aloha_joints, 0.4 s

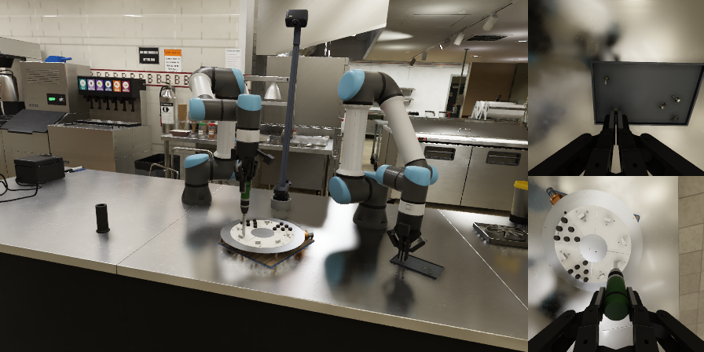R joints 28 8 98 107 91 -50, 472 -52 235, 1 -1 -100, 98 -21 1, 30. L joints -35 -1 144 143 89 -64, 412 494 37, 2 -1 -100, 49 87 0, 2. Camera 1476 230 532, -95 -21 -25, -23 97 5
[-0.604, -0.017, 2.510, 2.504, 1.545, -1.110, 0.02, 0.490, 0.138, 1.717, 1.864, 1.584, -0.871, 0.35]

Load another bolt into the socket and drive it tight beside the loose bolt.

[-0.658, -0.164, 2.430, 2.145, 1.413, -0.891, 0.00, 0.491, 0.143, 1.729, 1.881, 1.587, -0.870, 0.00]
